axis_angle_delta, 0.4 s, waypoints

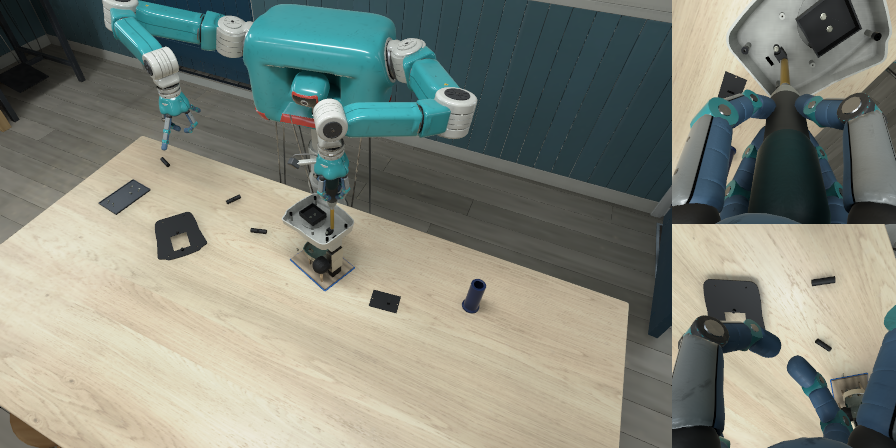R 327 -330 300, 0 0 -100, 0 100 0, 12, tips 0 -12 111, 96 0 109, 0 13 112, -95 0 109. L 469 178 318, -2 0 -100, -34 -94 1, 22, tips 0 20 122, 17 0 123, 0 -16 123, -18 0 123. Base. Camera 1230 432 1079, -64 -21 -74, -30 96 -1

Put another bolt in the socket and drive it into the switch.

right position: 0.0 0.0 0.0; gripper: 1.2; thumb: 0.0 0.0 0.0; index: 0.0 0.0 0.0; middle: 0.0 0.0 0.0; ring: -0.1 0.0 -0.1
left position: -0.1 -0.1 -0.3; rotation: 0.96 -0.27 -0.02 0.1; gripper: 0.8; thumb: 0.2 -2.3 -1.4; index: -3.1 0.3 -2.1; middle: 0.9 3.2 -2.4; ring: 2.8 0.3 -1.8
base: 0.0 0.0 0.0
